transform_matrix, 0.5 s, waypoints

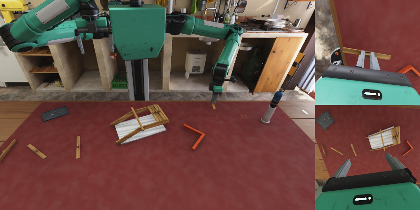R 444 -232 464, 0 0 -100, 0 100 0, 110. L 437 410 88, 0 0 -100, 92 -38 0, 17. Base. Camera 1194 -165 700, -77 21 -60, 25 97 1
right matrix: -1.000 -0.001 -0.004 0.444 -0.001 1.000 -0.002 -0.232 0.004 -0.002 -1.000 0.464; gripper: 0.110
left matrix: 0.383 0.924 0.005 0.437 0.924 -0.383 0.004 0.410 0.005 0.003 -1.000 0.088; gripper: 0.017
base: 0.000 0.000 0.000

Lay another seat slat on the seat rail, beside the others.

left matrix: 0.867 0.498 0.002 0.428 0.498 -0.867 -0.005 0.302 0.000 0.005 -1.000 0.102; gripper: 0.008
